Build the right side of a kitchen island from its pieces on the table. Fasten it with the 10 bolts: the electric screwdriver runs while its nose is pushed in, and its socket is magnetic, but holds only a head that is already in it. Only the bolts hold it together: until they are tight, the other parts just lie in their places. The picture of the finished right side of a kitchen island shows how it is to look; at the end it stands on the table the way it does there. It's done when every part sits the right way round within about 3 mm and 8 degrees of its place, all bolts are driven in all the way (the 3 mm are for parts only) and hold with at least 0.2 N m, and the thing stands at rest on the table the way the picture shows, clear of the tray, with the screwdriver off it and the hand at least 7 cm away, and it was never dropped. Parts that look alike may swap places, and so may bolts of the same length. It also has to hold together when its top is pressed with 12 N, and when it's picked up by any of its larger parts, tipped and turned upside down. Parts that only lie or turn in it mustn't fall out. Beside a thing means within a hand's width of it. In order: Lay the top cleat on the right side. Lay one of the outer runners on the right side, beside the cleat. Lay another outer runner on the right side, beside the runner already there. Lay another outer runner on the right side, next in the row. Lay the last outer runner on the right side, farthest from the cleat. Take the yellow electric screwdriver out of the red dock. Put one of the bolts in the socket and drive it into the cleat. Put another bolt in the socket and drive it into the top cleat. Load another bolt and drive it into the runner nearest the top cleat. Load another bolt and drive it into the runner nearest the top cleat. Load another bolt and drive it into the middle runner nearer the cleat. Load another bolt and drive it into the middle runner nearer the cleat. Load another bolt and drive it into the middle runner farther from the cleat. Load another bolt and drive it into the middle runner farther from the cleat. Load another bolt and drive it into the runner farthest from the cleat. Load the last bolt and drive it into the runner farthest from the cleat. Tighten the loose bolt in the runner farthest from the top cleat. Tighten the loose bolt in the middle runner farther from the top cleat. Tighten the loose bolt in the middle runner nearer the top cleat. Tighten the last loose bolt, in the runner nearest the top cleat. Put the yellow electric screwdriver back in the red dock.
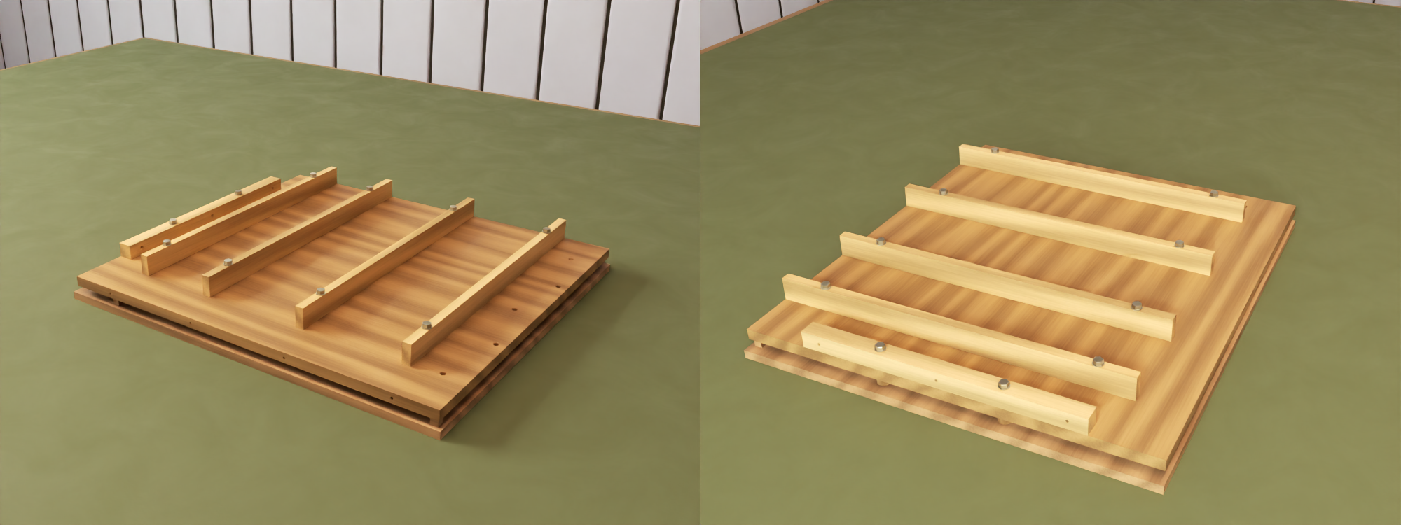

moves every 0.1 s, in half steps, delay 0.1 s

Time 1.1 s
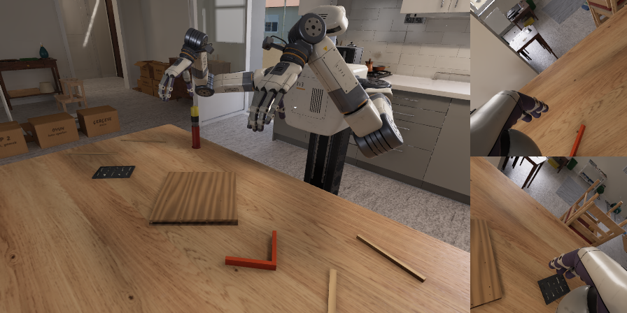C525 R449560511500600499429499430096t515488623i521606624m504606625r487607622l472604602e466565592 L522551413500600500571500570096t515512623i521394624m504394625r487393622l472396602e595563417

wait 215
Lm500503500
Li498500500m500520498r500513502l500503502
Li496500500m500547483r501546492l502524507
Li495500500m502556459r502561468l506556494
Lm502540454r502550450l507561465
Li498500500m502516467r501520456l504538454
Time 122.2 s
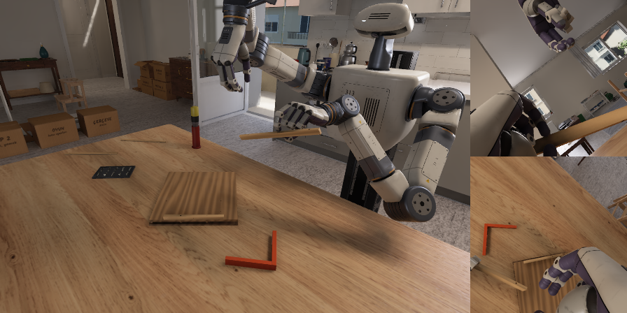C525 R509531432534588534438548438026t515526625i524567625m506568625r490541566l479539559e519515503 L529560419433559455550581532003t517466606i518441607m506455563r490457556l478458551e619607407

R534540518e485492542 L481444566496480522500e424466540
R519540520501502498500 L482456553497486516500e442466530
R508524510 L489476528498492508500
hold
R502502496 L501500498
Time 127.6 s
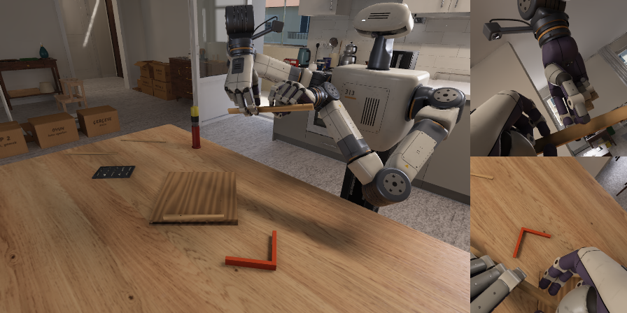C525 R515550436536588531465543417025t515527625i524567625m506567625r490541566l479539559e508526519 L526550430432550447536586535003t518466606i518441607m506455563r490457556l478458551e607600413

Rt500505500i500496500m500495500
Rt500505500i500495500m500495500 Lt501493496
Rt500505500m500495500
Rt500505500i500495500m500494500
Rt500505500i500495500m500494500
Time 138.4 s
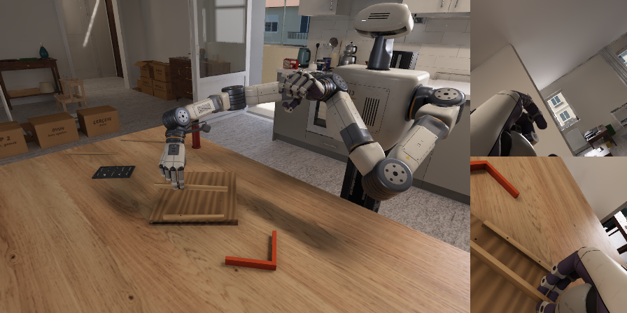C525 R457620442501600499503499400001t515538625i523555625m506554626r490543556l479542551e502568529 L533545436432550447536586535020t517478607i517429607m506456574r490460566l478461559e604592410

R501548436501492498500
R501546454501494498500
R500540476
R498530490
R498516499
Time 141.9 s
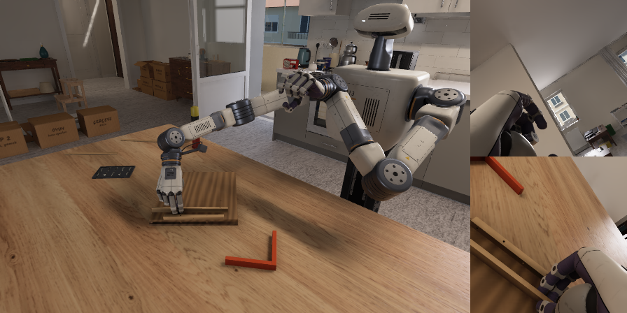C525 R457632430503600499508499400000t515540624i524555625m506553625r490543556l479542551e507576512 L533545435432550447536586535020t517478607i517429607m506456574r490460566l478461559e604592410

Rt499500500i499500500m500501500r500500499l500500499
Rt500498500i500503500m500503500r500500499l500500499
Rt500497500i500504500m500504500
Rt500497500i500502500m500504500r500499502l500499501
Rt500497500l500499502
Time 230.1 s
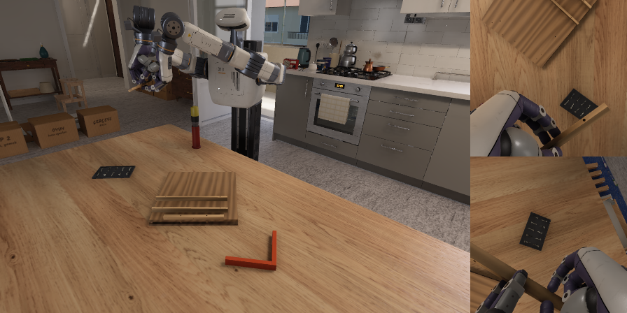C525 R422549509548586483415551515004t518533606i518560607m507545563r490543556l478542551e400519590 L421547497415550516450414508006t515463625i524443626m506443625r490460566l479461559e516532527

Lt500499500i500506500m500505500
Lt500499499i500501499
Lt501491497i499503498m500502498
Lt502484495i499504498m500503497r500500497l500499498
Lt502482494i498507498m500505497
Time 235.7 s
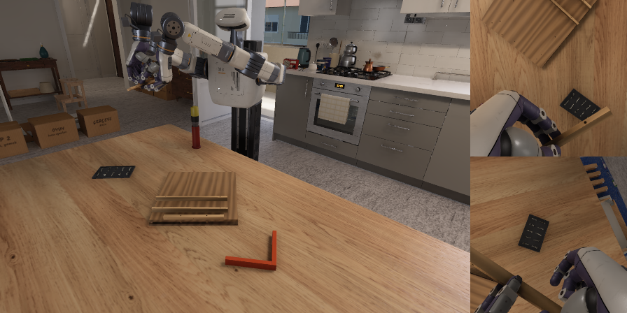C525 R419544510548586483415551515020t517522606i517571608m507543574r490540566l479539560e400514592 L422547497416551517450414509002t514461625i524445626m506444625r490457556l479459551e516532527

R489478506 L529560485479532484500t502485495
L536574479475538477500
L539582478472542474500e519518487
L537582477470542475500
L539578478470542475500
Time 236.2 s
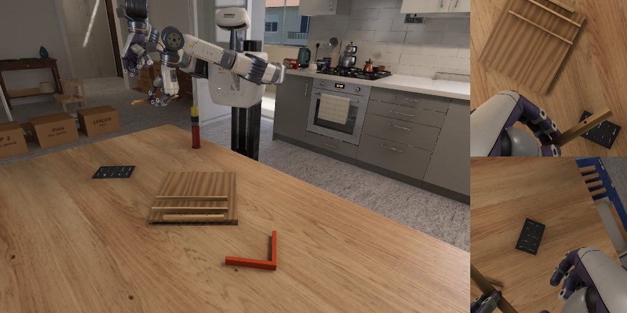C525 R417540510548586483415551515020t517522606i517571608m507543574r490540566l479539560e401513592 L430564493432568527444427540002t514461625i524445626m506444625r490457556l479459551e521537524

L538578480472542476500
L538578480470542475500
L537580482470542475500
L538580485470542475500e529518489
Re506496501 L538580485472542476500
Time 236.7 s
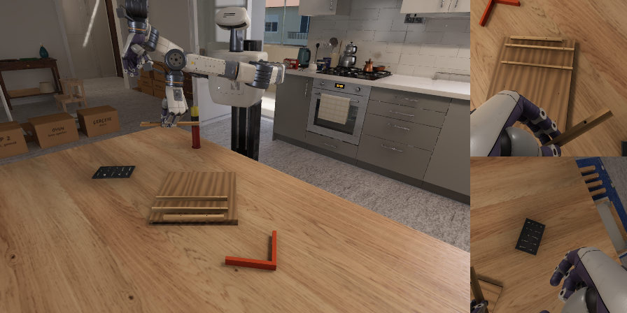C525 R417540511548586483415551515020t517522606i517571608m507543574r490540566l479539560e401513592 L440584488457586527452453574002t514461625i524445626m506444625r490457556l479459551e527543521

L540582485472542476500
L540582485472540476500
L539584487470540475500
L537582486470542475500
R498500499 L532578488473540478500t503486495
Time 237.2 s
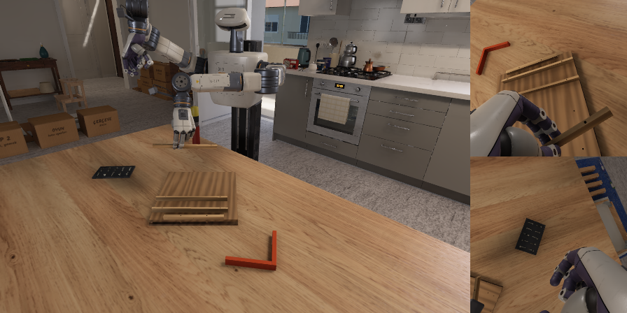C525 R417540511548586482415551515020t517522606i517571608m507543574r490540566l479539560e401513592 L450604484484598515475481595002t514461625i524445626m506444625r490457556l479459551e534548518

L530572487476536480500e522516495
L524556491481528484500
L519536493487518490500
L510520498
hold
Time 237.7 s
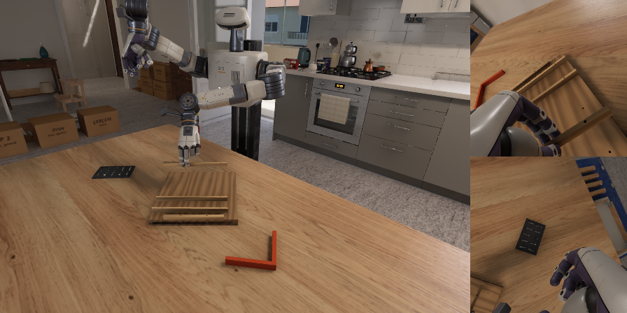C525 R417540511548586482415551515020t517522606i517571608m507543574r490540566l479539560e401512593 L457618481500600501497499600002t515461625i524445626m506444625r490457556l479459551e538552518

L500500500500500500500
hold
hold
Lm500507497
Lt502486495
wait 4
Li499507497
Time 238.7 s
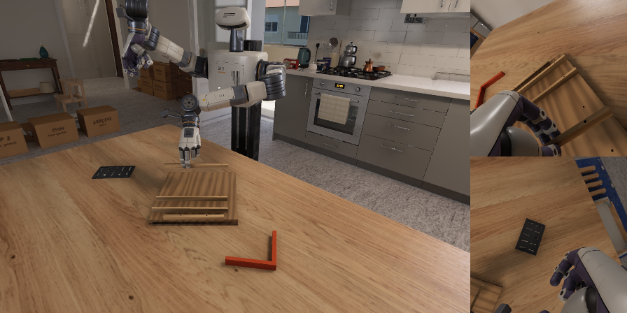C525 R417539511548586482415551515020t517522606i517571608m507543574r490540566l479539560e401512593 L457618481500600500498500600002t515461625i524445626m506445625r490457556l479459551e538552518

hold
hold
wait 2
Lm499507496
hold
hold
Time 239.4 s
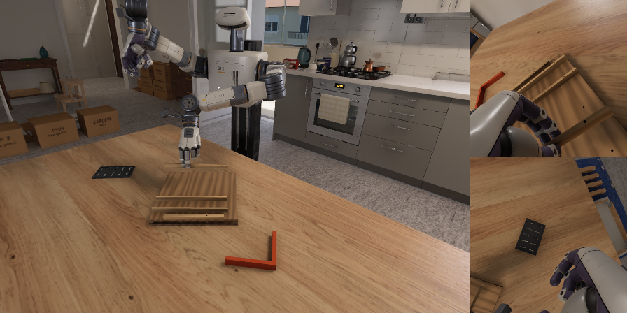C525 R417539511548586483415551515020t517522606i517571608m507543574r490540566l479539560e401512593 L457618481500600500498500600002t515461625i524445626m506445625r490457556l479459551e538552518

L500508487498500499500
L499520464496498500500
L500536443494496499500
L501546430494496499500
L502550439
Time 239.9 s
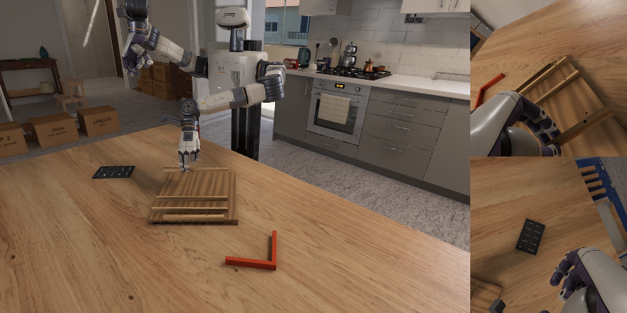C525 R417539511548586482415551515020t517522606i517571608m507543574r490540566l479539560e401512593 L457623474500600498496502600002t515461625i524445626m506445625r490457556l479459551e535556518

L502550461496498500500
L500536485e489516504
L502518496
hold
L500500500
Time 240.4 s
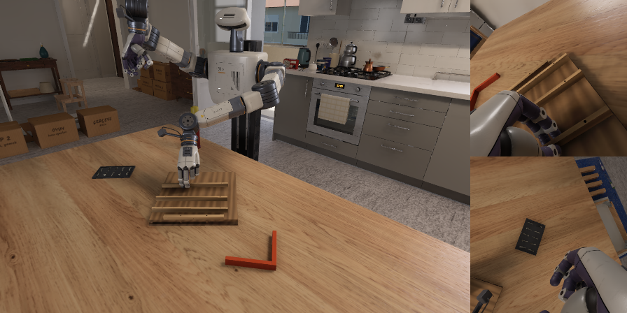C525 R417540511548586483415551515020t517522606i517571608m507543574r490540566l479539560e401512592 L457631467501600496495504600002t515461625i524445626m506445625r490457556l479459551e532560519

hold
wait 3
L500502500
hold
L500504500
hold
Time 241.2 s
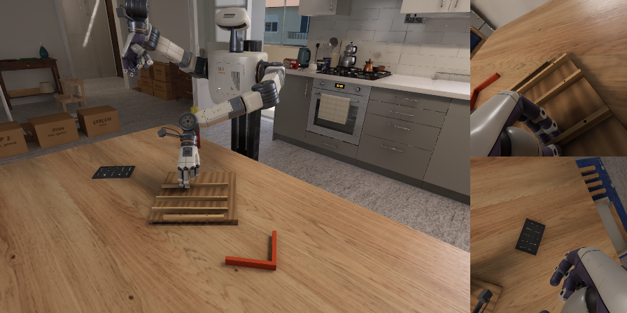C525 R417539511548586483415551515020t517522606i517571608m507543574r490540566l479539560e401512592 L457631467501600496495504600002t515461625i524445626m506445625r490457556l479459551e532560519

hold
L500502500t503485495
hold
hold
hold
hold
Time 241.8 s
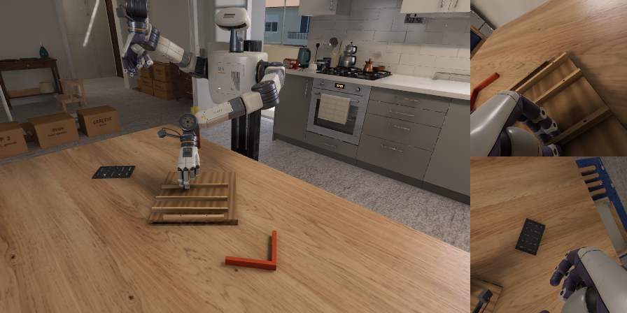C525 R417539511548586482415551515020t517522606i517571608m507543574r490540566l479539560e401512592 L457632467500600496495504600002t515461625i524445626m506445625r490457556l479459551e532560519

hold
Lm500506497e515560505
hold
hold
L501502498t501490497m500505498l500500499
hold
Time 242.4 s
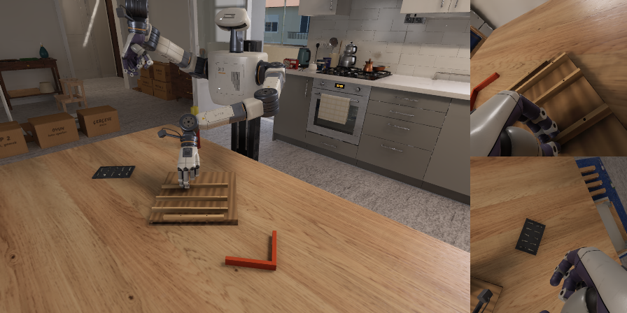C525 R417539510548586483415551515020t517522606i517571608m507543574r490540566l479539560e401513592 L457632467501600496495504600000t516457624i524447625m506446624r490457556l479459551e534568520

L499504502
L500504500t501490496
hold
hold
hold
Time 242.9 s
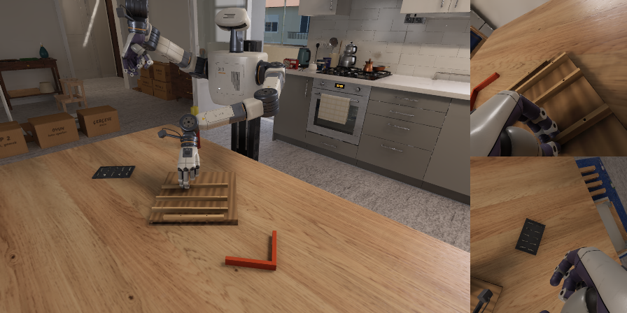C525 R417539511548586482415551515020t517522606i517571608m507543574r490540566l479539560e401513592 L457632467500600495495505600000t515458624i524447625m506446624r490457556l478459550e534568520

hold
Lt500490496
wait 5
Lm499505497
hold
hold
Lm500505498
Lt500492498i499504499m500504499
Lt500494498i499503499m500503499
Lt500496499m500502499l500500501
Lt500497499i499502499
Lt500498499m500501499r500500501
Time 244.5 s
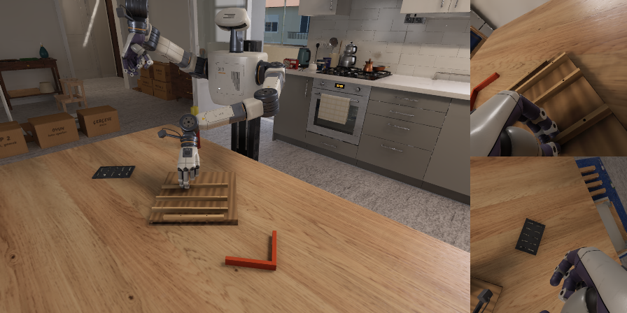C525 R417539511548586482415551515020t517522606i517571608m507543574r490540566l479539560e401513592 L457632467500600495495505600000t515458624i524447625m506446624r490457556l478459551e534568520

Lt500499500i500501500m500501500r500500501
Lt500501500i500499500m500499500r500500499l500500499
Lt500503500i500497500m500497500r500500499
Lt500505500i500495500m500495500
hold
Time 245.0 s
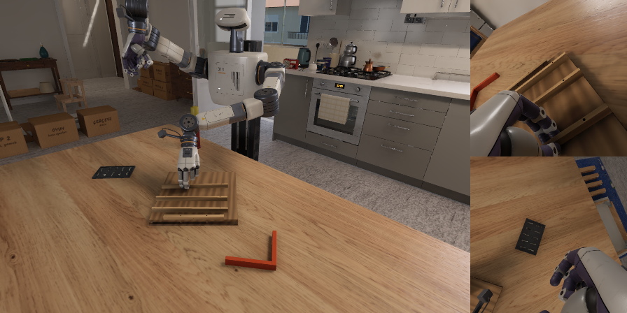C525 R417539511548586482415551515020t517522606i517571608m507543574r490540566l479539560e401513592 L457632467500600496495505600001t515459624i523444625m507443625r490457556l478459550e534568520

Li500498500m500499500
Lt500505501
Lt500512501i500495500m500496500r500501503l500501502
Lt500514501r500501505l500501504
Lt500514501m500495500r500501505l500501504
Lt499511501r500501505l500501505
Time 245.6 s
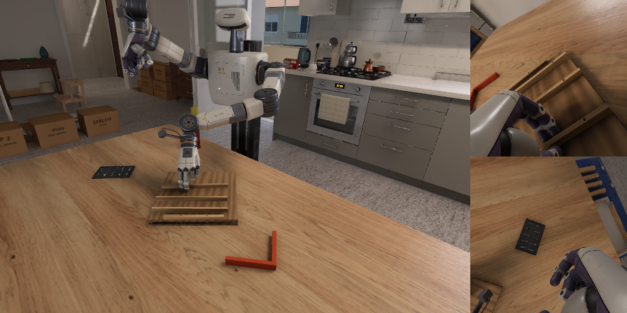C525 R417539511548586482415551515020t517522606i517571608m507543574r490540566l479539560e401513592 L457632467500600496495505600016t515468623i524437625m507438625r490458559l478460553e534568520

L500500500t499509501r500501505l500501505
L501484503m500500501r500501504
L505464504r500501503l501500503
L514442509t500498500
L526432514t500494500l500500501
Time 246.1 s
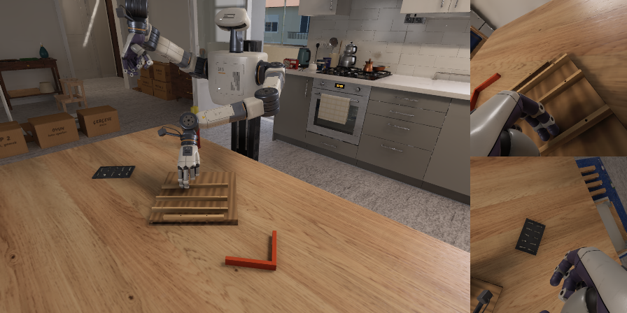C525 R417540510548586483415551515020t517522606i517571608m507543574r490540566l479539560e401513592 L458628468501600496495504600027t514478624i524436625m507436626r490459566l479461559e536565519

L536428521t501493500
L540434523e552462489
L535446520t500498500
L525464514
L513482506
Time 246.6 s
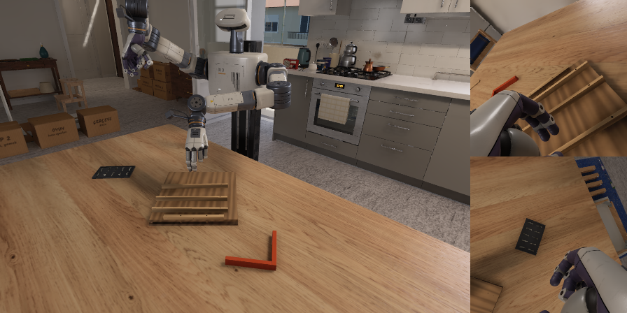C525 R417540511548586483415551515020t517522606i517571608m507543574r490540566l479539560e402513592 L466613472500600495495505600020t515471624i524436625m507436626r490460566l479461560e547558517

hold
L500500500
hold
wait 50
Lt500501500i500497500m500500499
Lt500509502i499487503m499507494
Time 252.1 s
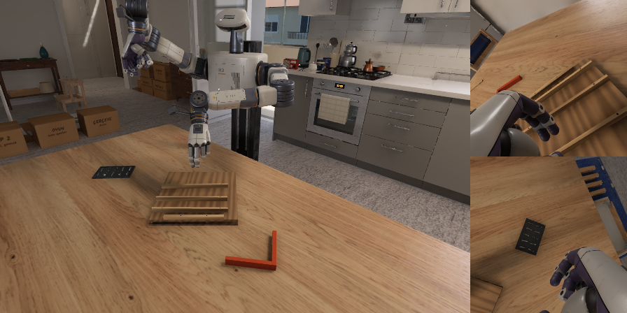C525 R417539511548586483415551515020t517522606i517571608m507543574r490540566l479539560e402513592 L467612473501600496495504600020t515471624i524436625m507436625r490460566l479461560e547558516

Lt500524502i498473502m498519476
Lt500535499i494467499m499518462
Lt500532497i495472496m500510461
Li495484496m501503477
Li496493498m501502490
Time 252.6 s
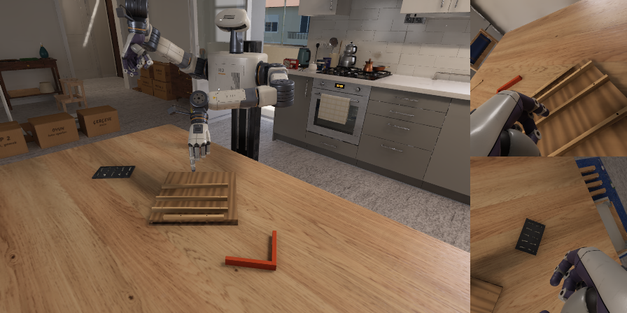C525 R417539511548586483415551515020t517522606i517571608m507543574r490540566l479539560e402513592 L467612473501600496495504600069t515510624i518396625m506456580r490460566l479461560e547558516

Lm501501494
hold
Lm500499497
Lt500496501i500502501
L512502492502502501500t500485501i500512501
L526506481t500485500
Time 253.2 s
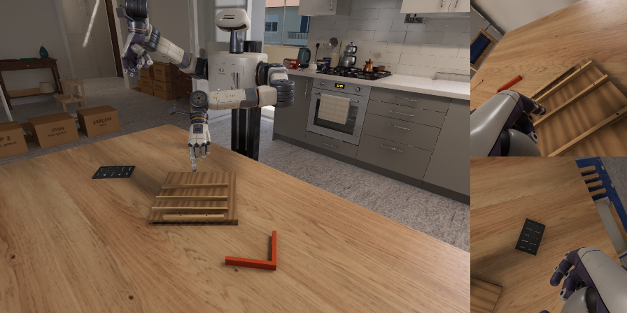C525 R417539511548586482415551515020t517522606i517571608m507543574r490540566l479539560e402513592 L467612473501600496495504600068t515510624i515397625m506457574r490460566l479461560e548558516

L548510467504504502500t500487496i500512496
L561514458504504502500t500491491i500511488
L570516453504506500500t501488484i501513483
L568516457504506500500t501490486i501511486e554500503
L557512462t501489491i501510493
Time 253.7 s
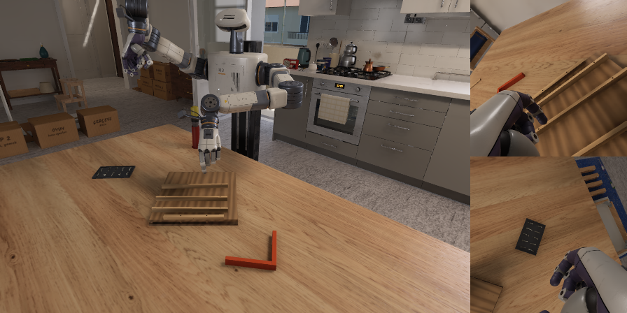C525 R417539511548586482415551515020t517522606i517571608m507543574r490540566l479539560e402513592 L479614464500600499499501600033t516487612i516421611m506457574r490460566l479461560e560559517

L544508472502504501500t501490497i501509499
L525504483t501495499i501505500
Li500504500
Li500502500
Lt500499500
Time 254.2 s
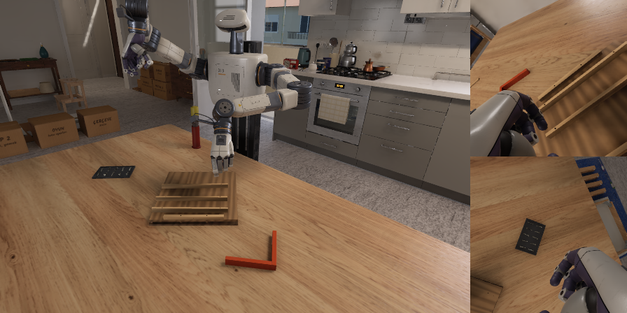C525 R417539511548586482415551515020t517522606i517571608m507543574r490540566l479539560e402513592 L487616459500600500501500600019t517477607i517431608m506457574r490460566l479461560e564559517

Lt499500500
Lt500497499i501503499m500500499r500500499l500500499
Lt500495499i501506498m500500497r500500497l500500497 B501501500
Lt500493498i501506497m500500497l501500497 B502504500
Lt500499501i499497501m500500501r500500501l500500501 B503510500
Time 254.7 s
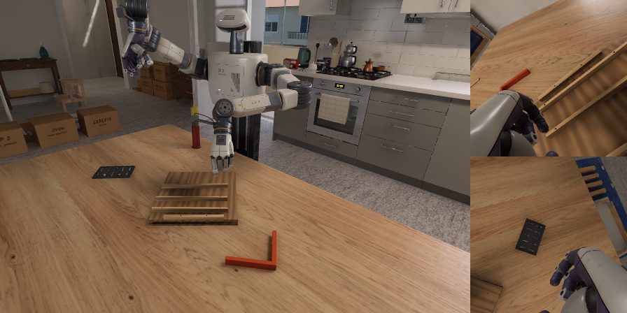C525 R417539510548586482415551515020t517522606i517571608m507543574r490540566l479539560e402513592 L487616459500600500501500600011t517473605i518437606m506457571r490460564l479461557e565559517

Lt500502501l500500502 B506517500
B509524500
B512531500
B514537500
L501502498 B516543500
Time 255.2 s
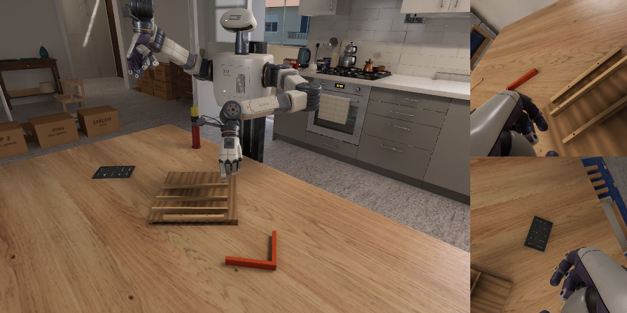C525 R427540500548586482415551515020t517522606i517571608m507543574r490540566l479539560e412513582 L497616449500600500501500600015t517474606i517432608m506457574r490460566l479461559e574559507

B517547500
B519552500
B521557500
B523561500
B524564500
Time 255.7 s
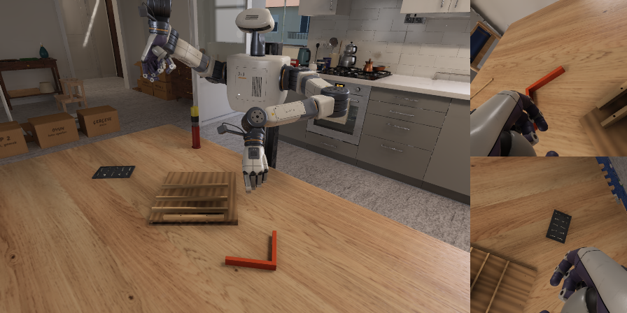C525 R447539479548586482415551515020t517522606i517571608m507543574r490540566l479539560e433513561 L518616428500600500501500600015t517474606i517432608m506457574r490460566l479461559e595559486

B525567500
B526569499
B526571499
B527572500
B527572500
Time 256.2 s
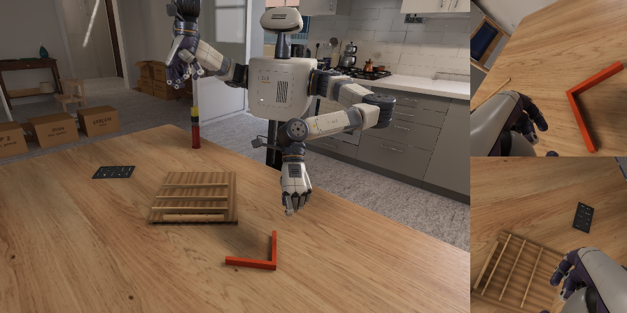C525 R474539452548586482415551515020t517522606i517571608m507543574r490540566l479539560e459514534 L544616401500600500501500600015t517474606i517432608m506457574r490460566l479461559e622559458

B526571500
B526570500
B526569500
B525567500
B524564500
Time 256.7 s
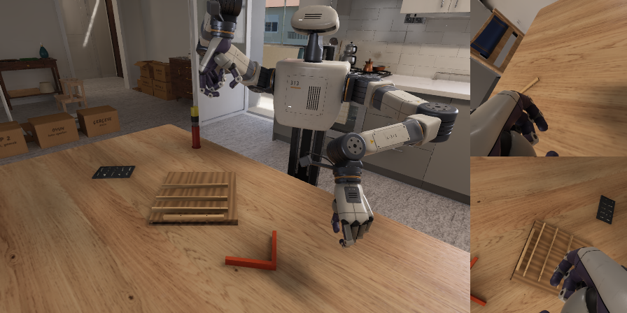C525 R501540425548586482415551515020t517522606i517571608m507543574r490540566l479539560e486513506 L571616373500600500501500600015t517474606i517432608m506457574r490460566l479461559e648559431

B522560500
B520556500
B519552499
B518546500
B515541500
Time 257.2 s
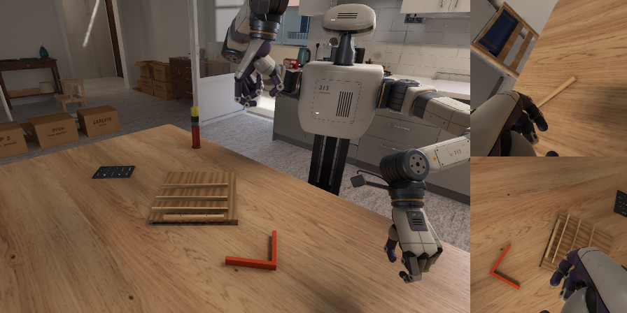C525 R522539403548586482415550515020t517522606i517571608m507543574r490540566l479539560e507513485 L592616352499600500501500600015t517474606i517432608m506457574r490460566l479461559e669559409

B512535500
B511529500
B509523500
B506516500
B503509500
